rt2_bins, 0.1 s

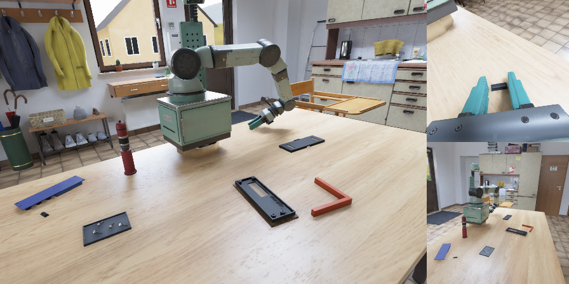R -38 366 778, -48 -70 -53, -82 57 0, 36. Camera 888 -491 1195, -78 50 -37, 56 82 -6

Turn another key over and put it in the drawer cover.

0 128 128 128 128 128 128 166
